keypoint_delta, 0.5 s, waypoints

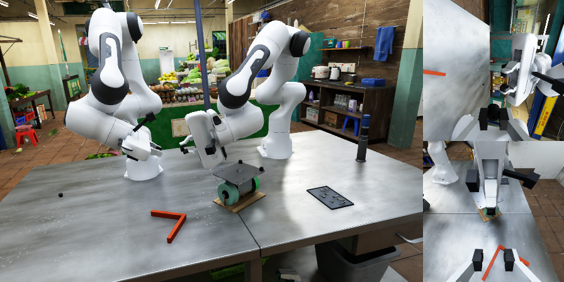R -187 287 808, 83 52 22, 25 0 -97, 27. L -101 291 836, -93 27 -25, -26 -96 -8, 14. Camera 541, -1 31 95, 100 5 0

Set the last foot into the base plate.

R368503467424572499420582498 L509471527566635516578596518
